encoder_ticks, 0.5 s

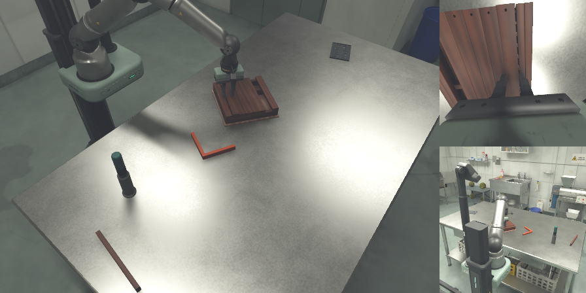R joints -23 45 3 80 -2 55 63, 593 263 61, 0 0 -100, -59 -81 0, 26. Torso joints 431. Base. Camera 1249 -581 933, -42 51 -75, 77 64 0
1781,2565,2083,2956,2020,2673,2768,26,431,0,0,2048

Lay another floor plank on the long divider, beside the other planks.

1781,2562,2083,2957,2020,2672,2767,41,431,0,0,2048
